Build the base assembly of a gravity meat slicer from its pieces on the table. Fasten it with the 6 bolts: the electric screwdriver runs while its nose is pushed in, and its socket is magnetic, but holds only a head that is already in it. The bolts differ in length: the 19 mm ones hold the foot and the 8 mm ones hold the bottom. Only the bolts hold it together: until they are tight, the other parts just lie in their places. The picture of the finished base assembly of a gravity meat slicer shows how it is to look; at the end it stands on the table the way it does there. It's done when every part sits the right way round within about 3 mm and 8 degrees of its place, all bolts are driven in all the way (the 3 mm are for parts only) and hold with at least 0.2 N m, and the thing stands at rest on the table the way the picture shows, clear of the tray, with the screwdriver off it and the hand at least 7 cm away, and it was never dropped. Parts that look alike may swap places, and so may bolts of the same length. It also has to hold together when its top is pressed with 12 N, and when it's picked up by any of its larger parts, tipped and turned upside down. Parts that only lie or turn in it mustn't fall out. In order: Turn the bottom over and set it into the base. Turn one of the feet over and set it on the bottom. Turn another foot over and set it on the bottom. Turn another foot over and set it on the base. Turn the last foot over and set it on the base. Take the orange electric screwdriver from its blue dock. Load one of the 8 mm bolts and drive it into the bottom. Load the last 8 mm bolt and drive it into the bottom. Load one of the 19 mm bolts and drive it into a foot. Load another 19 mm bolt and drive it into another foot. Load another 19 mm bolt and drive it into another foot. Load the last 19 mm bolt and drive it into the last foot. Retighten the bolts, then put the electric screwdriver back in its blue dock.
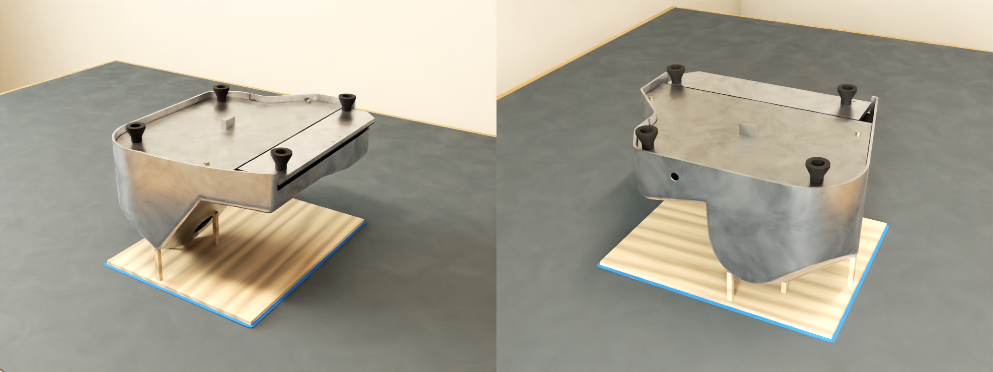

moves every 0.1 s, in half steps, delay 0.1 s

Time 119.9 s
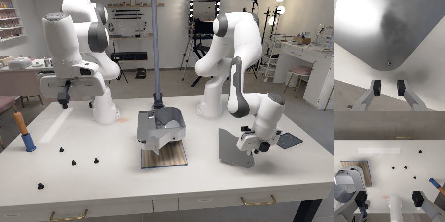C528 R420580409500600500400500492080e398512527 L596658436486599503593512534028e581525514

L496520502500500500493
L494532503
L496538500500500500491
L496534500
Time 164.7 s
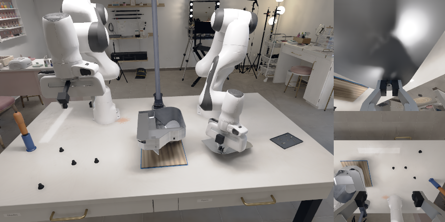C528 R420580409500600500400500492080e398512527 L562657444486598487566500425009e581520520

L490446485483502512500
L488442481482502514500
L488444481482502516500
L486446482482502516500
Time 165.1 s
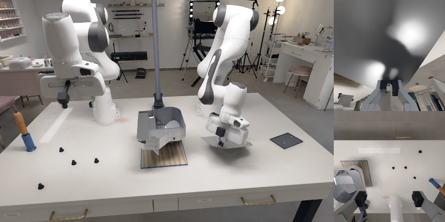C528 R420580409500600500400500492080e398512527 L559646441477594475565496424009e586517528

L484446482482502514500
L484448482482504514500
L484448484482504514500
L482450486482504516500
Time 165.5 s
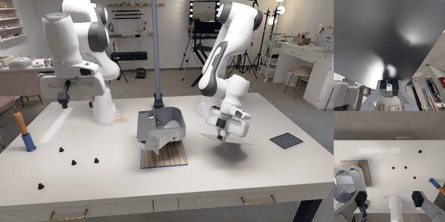C528 R420580409500600500400500492080e398512527 L556635437467587463564493424009e595517533

L480450486482504516500
L482452488482504516500
L485454490484506514500
L489464491487504512500
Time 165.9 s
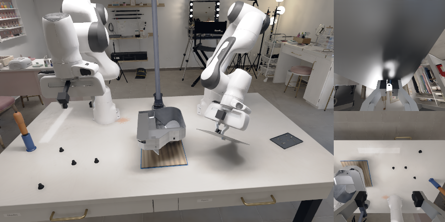C528 R420580409500600500400500492080e398512527 L552625435457577453563489423009e608521537

L491474495491504509500
L496486498
L498494500498500502500
hold
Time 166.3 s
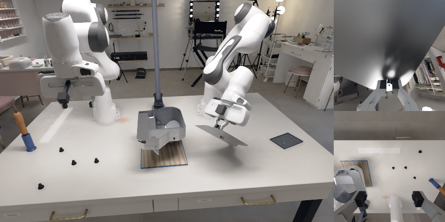C528 R420580409500600500400500492080e398512527 L551620434452572450562488422009e612523538

L500500500
hold
hold
hold
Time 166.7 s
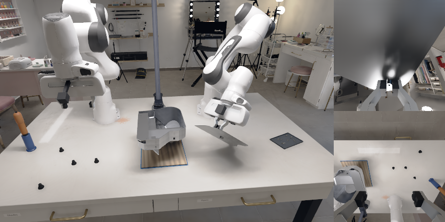C528 R420580409500600500400500492080e398512527 L551621434452572450562488423009e613523538

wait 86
L500496500498502502500
L496490502495504505500
L492480503491506507500
L489470505487508510500
L485464506485510512500
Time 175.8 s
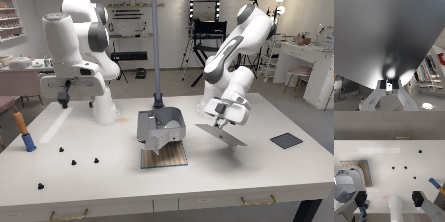C528 R420580409500600500400500492080e398512527 L550618434448568448560486421009e619527540

L485466510484514514500
L485468512484516516500
L488468514486516516500
R504500502500502498500 L486470516486516514500
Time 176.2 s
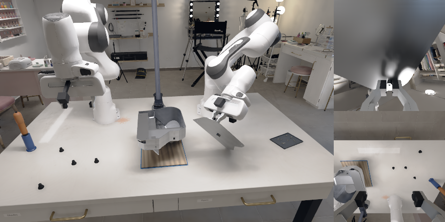C528 R420580409500600500400500492080e398512527 L547611436437556447554482417009e632537544

R515500504501504492500 L488474518488516514500
R531502510502508486495 L490478515488518516500
R551504518503514477500 L492480515490520515500
R569504524504518469494 L494482515490518513500
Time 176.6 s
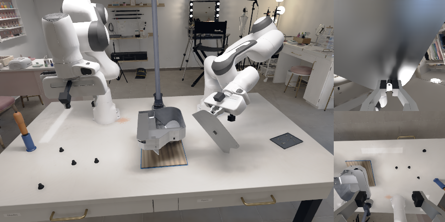C528 R425580411507600501400507497075e398511528 L544606440425545451544479413009e641548548

R582504528506524463500 L494482515490518513500
R590506531509526459495 L492484515492520515500
R592506531511526456500 L494486515494520515500
R592506529513524456495 L498488514494520513500e518538514
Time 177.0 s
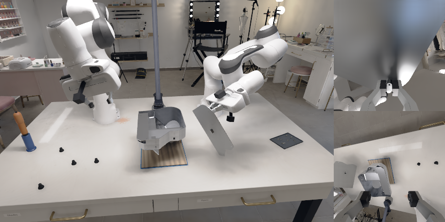C528 R443581417535594502407534516065e398510532 L542603443415534460533477409009e648559552

R596506531515524456500 L499490512494520513500
R596506531519522455495 L497490512494522513500
R594506531521520457500 L499492510495522513500
R594506531521520457495 L501492508495522511500
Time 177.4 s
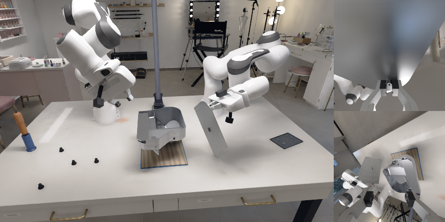C528 R463583424563577505427557536055e400510532 L542601446407524473521474406009e651567554

R599502532523518457500 L503492508497522510500
R596500531525518457495 L503488508497522512500
R596502531525516457500 L503474508497520512500
R594504531525512457495 L501458506497518508500
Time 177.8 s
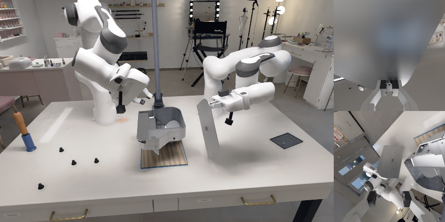C528 R484583431584553506453568556045e402511531 L542599448402515488507473404009e652573553

R592506531527510456500 L498440500499516506500
R590506531529508456495 L498428498498514504500
R589504534529506458500 L498426498498512504500e495484489
R584502532527506460496 L496426497500510504500
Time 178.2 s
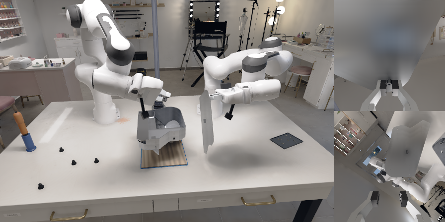C528 R504584438597523508479565573035e407513524 L542586448401512500497472404009e651570551

R574502525524504465500 L496422497500508504500
R559504519519500472500 L495420495498504504500
R540502513514500480500 L495422491
R523502507508500487500 L491428491
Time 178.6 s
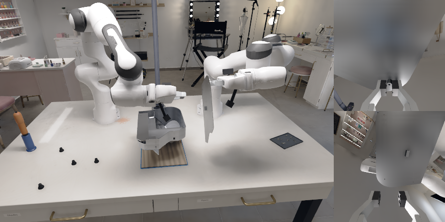C528 R517585443600501507493556583031e411516519 L541571447401510504493472404009e650568549

R510500503 L493434493
R502502500500500500503 L493446495
R500498502500500500500 L498462496
L498476498
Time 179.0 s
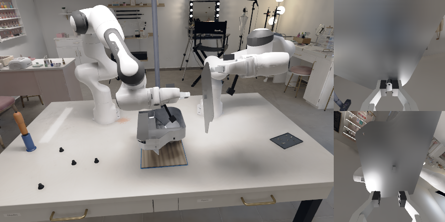C528 R520585444600495507496553585032e412517518 L540557446401510504493472404009e649564547

R500500500500500500496
hold
hold
L500498500
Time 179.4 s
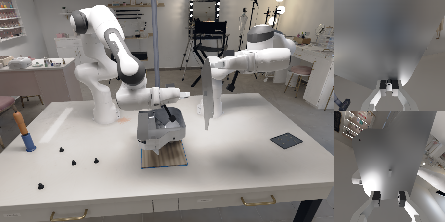C528 R520585444600495507496553585030e412517518 L539555445401509504493472404009e649564547

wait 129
R500500500500500500497
R508500501
R522498501502500502491
R539498505
